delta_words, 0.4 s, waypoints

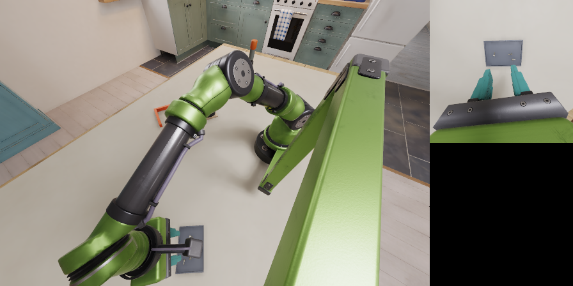R -101 430 0, 15 99 3, 21 0 -98, 40. Camera 1297, 0 81 59, 100 0 0

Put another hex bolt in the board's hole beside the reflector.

R right 17 down 32 away 18 tipaway 2 cw 14 tipright 23 close 17
